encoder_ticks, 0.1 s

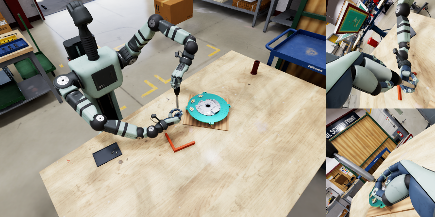R joints 69 0 75 49 -29 -31 2, 533 217 138, -49 86 16, 87 49 0, 0, tips 14 34 90, 16 45 91, 6 37 58, -8 35 52. L joints 150 26 -6 79 -57 -57 -47, 517 228 298, 9 -14 -99, -18 97 -16, 27, tips 13 -19 104, 20 -59 105, 6 -58 105, -8 -36 47. Torso joints 627. Base. Camera 1124 -329 983, -56 41 -72, 65 75 -7
2839,2045,2900,2610,1715,1691,2076,0,14,34,90,16,45,91,6,37,58,-8,35,52,3752,2340,1977,2942,1395,1403,1508,27,13,-19,104,20,-59,105,6,-58,105,-8,-36,47,627,0,0,2048

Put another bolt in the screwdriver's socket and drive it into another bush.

2839,2045,2899,2611,1715,1692,2076,0,14,35,90,17,41,89,6,37,58,-8,35,52,3731,2341,2006,2909,1390,1365,1519,12,15,-48,94,18,-43,100,6,-46,101,-8,-36,47,627,0,0,2048
